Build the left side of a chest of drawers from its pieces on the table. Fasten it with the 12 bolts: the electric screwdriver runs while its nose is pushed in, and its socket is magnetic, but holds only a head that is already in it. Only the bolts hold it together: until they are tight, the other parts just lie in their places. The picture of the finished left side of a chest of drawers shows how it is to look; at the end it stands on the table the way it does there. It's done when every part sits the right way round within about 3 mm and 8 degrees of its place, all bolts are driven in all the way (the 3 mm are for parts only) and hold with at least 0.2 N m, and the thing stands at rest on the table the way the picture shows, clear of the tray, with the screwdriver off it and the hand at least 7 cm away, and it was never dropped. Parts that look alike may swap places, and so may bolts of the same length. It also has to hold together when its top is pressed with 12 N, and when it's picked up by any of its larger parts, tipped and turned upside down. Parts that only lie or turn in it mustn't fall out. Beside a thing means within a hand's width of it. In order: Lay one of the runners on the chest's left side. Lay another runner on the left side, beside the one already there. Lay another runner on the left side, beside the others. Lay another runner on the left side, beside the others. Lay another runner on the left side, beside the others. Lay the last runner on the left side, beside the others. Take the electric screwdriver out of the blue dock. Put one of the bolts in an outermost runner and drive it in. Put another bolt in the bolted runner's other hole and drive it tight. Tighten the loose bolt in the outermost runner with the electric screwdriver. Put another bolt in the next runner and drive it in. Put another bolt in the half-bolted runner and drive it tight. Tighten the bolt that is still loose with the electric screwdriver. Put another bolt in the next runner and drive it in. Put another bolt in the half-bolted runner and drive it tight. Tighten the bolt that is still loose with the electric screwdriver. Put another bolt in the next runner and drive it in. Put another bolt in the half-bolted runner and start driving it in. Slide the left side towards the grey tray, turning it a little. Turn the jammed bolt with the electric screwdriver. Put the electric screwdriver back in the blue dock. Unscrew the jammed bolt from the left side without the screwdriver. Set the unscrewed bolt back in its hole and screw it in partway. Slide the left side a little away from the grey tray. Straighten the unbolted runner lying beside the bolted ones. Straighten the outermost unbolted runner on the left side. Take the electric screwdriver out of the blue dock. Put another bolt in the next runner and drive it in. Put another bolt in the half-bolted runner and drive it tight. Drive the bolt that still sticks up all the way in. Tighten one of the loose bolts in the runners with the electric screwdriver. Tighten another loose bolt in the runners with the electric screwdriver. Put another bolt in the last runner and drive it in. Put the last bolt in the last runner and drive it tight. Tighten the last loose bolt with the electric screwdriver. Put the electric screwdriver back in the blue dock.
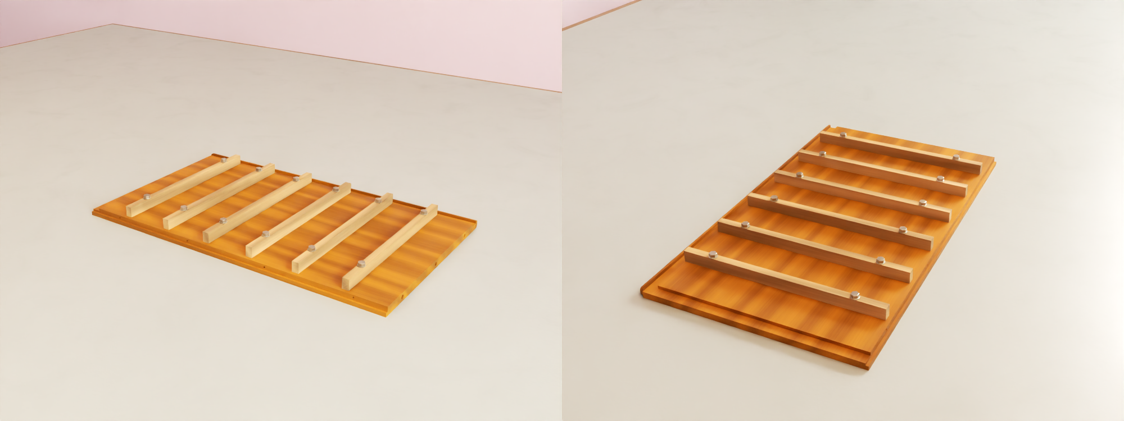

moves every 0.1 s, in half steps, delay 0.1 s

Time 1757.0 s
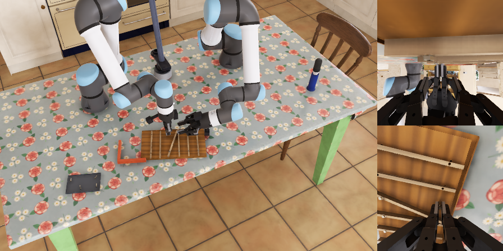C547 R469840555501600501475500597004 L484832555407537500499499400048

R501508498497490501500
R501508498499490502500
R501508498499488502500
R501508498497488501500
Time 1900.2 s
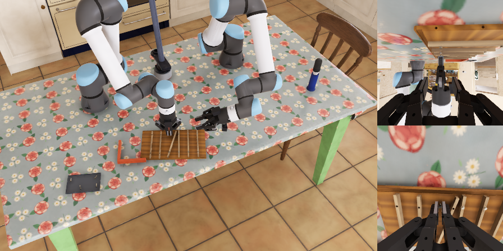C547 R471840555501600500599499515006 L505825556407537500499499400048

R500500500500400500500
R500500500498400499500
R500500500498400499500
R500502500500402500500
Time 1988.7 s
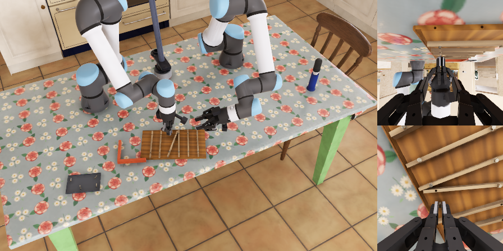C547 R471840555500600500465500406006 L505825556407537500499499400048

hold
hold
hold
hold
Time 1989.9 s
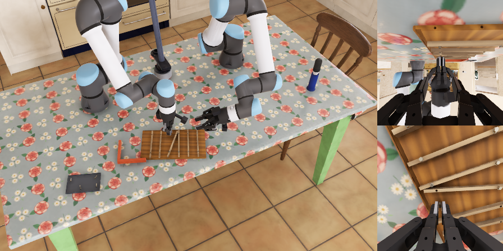C547 R471840555500600500474500403006 L505825556407537500499499400048

R500500500501400498500
R500500500501400498500
R500500500500402500500
R499500502499400502500
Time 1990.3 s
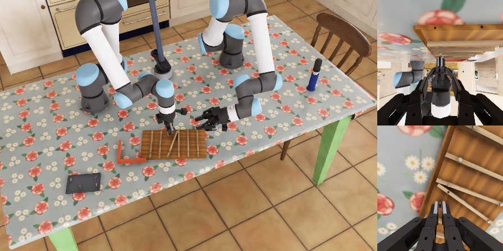C547 R471840555501600500545499411006 L505825556407537500499499400048

R499500502500400500500
R499500502500400500500
R500500500500402500500
R500500500502402501500
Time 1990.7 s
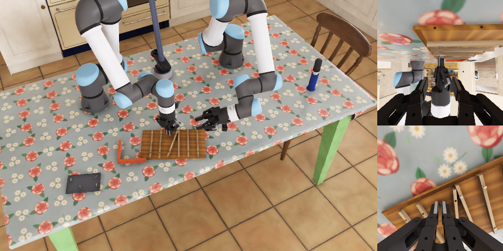C547 R471840555501600499594499467006 L505825556407537500499499400048

R500500500499400502500
R499500502500400500500
R497500501500400500500
R498500499500400500500
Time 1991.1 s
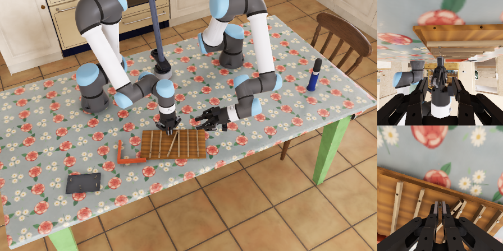C547 R471839555501600500591499541006 L505825556407537500499499400048

R500500500499402502500
R500500500498402499500
R500500500498400499500
R501500498500400500500
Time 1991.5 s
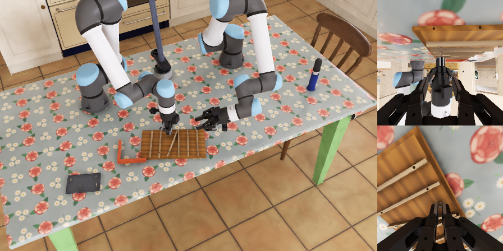C547 R471839555501600500539500592006 L505825556407537500499499400048

R501500498500400500500
R501500498498400499500
R500500500498400499500
R501500498500400500500
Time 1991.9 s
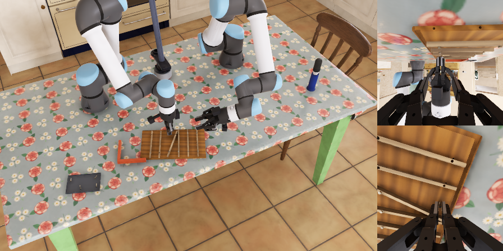C547 R471839555500600500464500593006 L505825556407537500499499400048

R501500498500402500500
R501500498500402500500
R500500500500400500500
R500500500501400498500
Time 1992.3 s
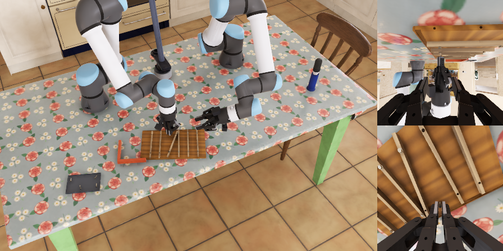C547 R471839555500600500409500543006 L505825556407537500499499400048

R500500500501402498500
R500500500500430500500
hold
R500500500500496500500
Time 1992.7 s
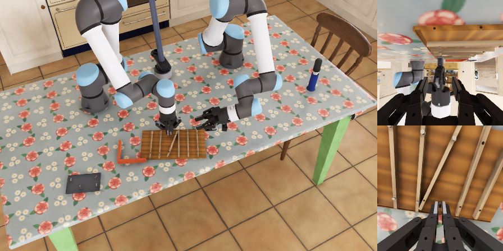C547 R470839555500600500403500477006 L505825556407537500499499400048

hold
hold
hold
hold
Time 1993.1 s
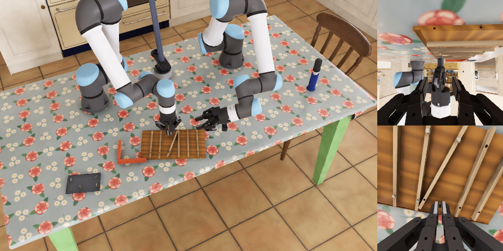C547 R470839555500600500403500475006 L505825556407537500499499400048

hold
hold
hold
R500500500500500500514
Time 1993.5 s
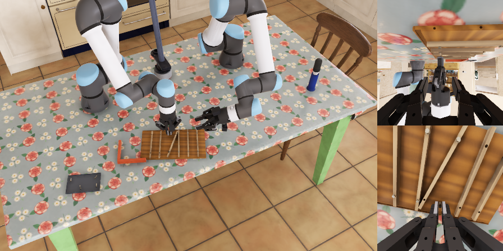C547 R470839555500600500403500475006 L505825556407537500499499400048

R500500500500500500506
hold
hold
hold
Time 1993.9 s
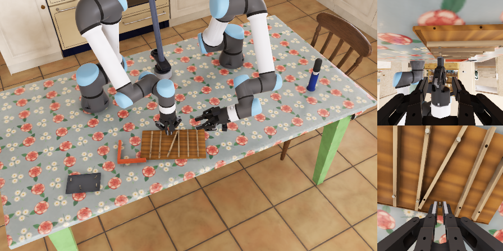C547 R470839555500600500403500475012 L505825556407537500499499400048

hold
R500500500500512500500
R500500500500554500500
R500500500500590500500
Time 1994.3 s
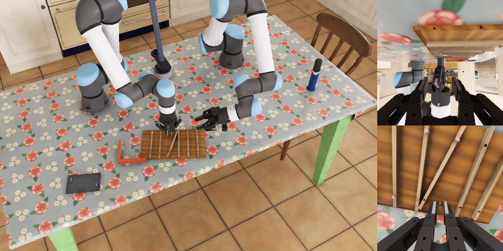C547 R470839555500600500402500479012 L505825556407537500499499400048

R500500500500604500500
R500500500500608500500
R500500500500608500500
R500500500500608500500
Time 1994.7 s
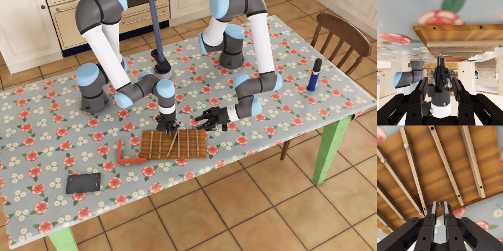C547 R470839555500600500414500551012 L505825556407537500499499400048

R500500500500606500500
R500500500500606500500
R500500500500608500500
R500500500500608500500
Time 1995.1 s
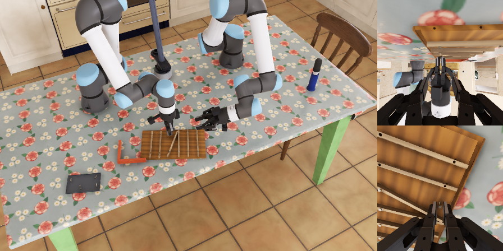C547 R471839555501600500478500598012 L505825556407537500499499400048

R500500500500608500500
R500500500500608500500
R500500500500606500500
R500498500500606500500
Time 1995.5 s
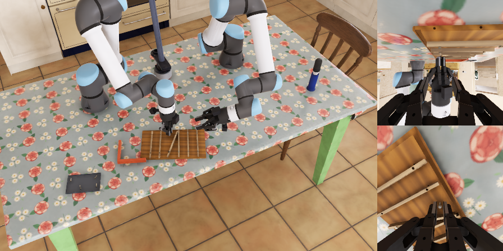C547 R471839555501600499557500582012 L505825556407537500499499400048

R500498500500606500500
R500500500500608500500
R500502500500608500500
R500500500500608500500
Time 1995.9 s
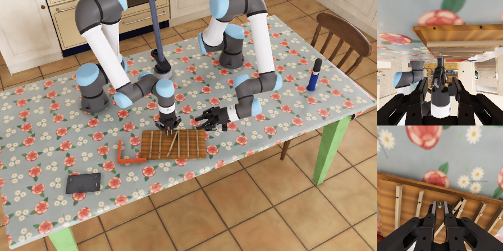C547 R471839555501600499599499515012 L505825556407537500499499400048

R500500500500606500500
R500500500500608500500
R500500500501608498500
R500500500501608498500
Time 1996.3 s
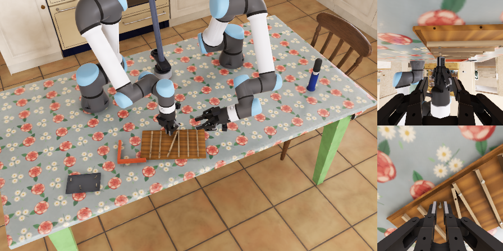C547 R471839555500600499579499438012 L505825556407537500499499400048

R500500500500608500500
R500500500500608500500
R500500500500606500500
R500500500500592500500
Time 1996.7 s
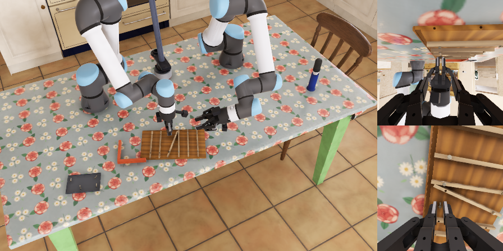C547 R470839555501600499508499400012 L505825556407537500499499400048

R500500500500554500500
hold
hold
R500500500500500500500
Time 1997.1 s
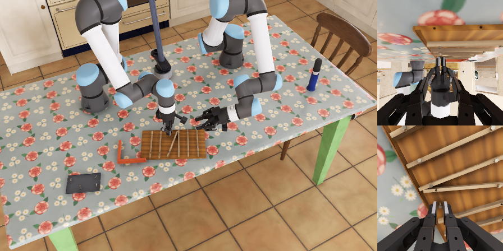C547 R470839555500600499465500406012 L505825556407537500499499400048

hold
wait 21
R500500500500500500488
hold
hold
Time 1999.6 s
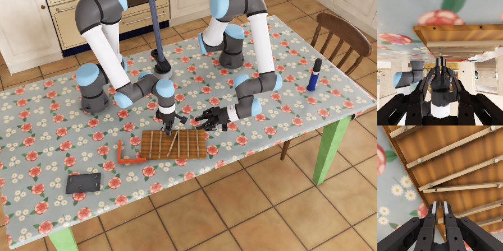C547 R470839555500600499465500406006 L505825556407537500499499400048

hold
hold
hold
hold
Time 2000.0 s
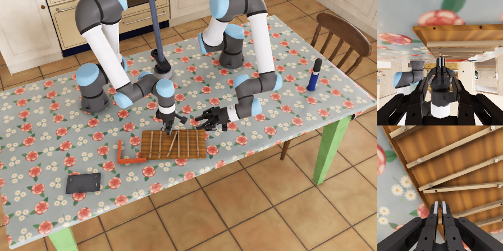C547 R470839555500600499465500406006 L505825556407537500499499400048

hold
hold
hold
hold
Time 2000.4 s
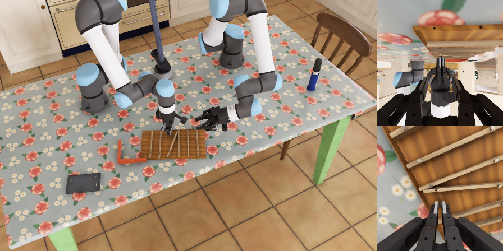C547 R470839555500600499465500406006 L505825556407537500499499400048

hold
R500500500500490500500
R500500500500454500500
R500500500500418500500
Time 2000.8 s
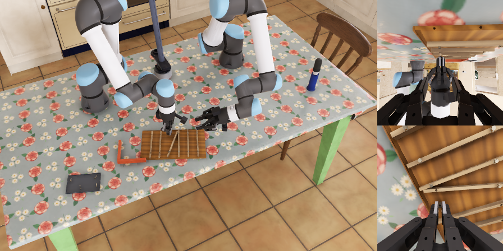C547 R470839555500600499468500405006 L505825556407537500499499400048

R500500500500402500500
R500500500500400500500
R500500500500402500500
R500500500500402500500
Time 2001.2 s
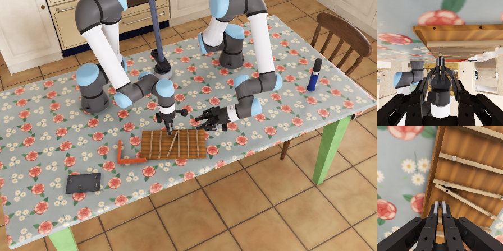C547 R470839555500600499535499406006 L505825556407537500499499400048

R500500500500400500500
R500500500500400500500
R500500500500402500500
R502500501500400500500
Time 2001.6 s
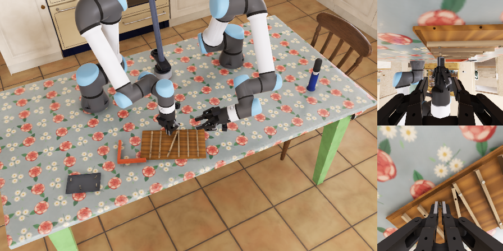C547 R470839555501600499590499456006 L505825556407537500499499400048

R502500501500400500500
R502500501500400500500
R500500500500400500500
R500500500500400500500
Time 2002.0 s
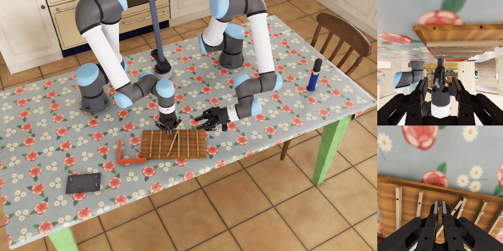C547 R471839555501600499595500530006 L505825556407537500499499400048

R500500500500400500500
R500500500500400500500
R500500500500400500500
R500500500500400500500
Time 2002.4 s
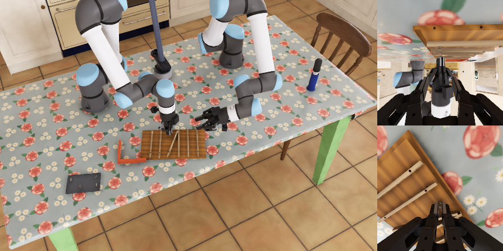C547 R471839555501600499548500588006 L505825556407537500499499400048

R500500500500400500500
R500500500500402500500
R500500500500402500500
R500500500500400500500
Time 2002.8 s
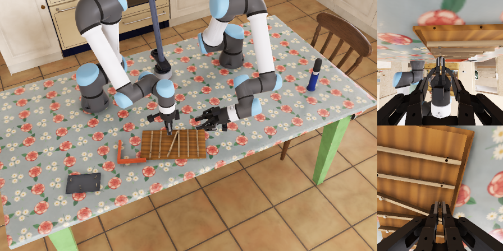C547 R471839555501600500475500597006 L505825556407537500499499400048

R500500500500400500500
R500500500500402500500
R500500500500402500500
R500500500500400500500
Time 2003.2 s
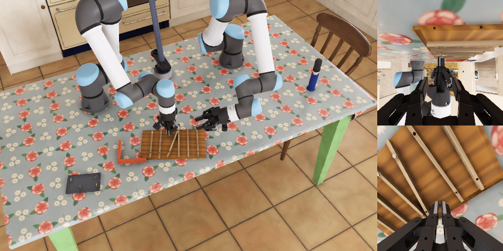C547 R471839555501600500415501553006 L505825556407537500499499400048

R500502500500402500500
R500502500500410500500
R500502500500446500500
hold
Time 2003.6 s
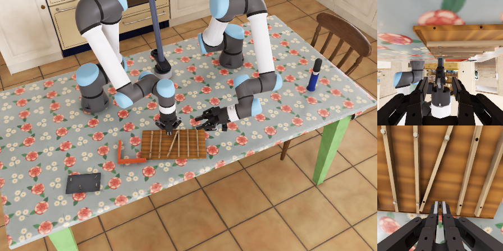C547 R471839555500600500402500482006 L505825556407537500499499400048

hold
hold
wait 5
R500502500500500500514
R500502500500500500506
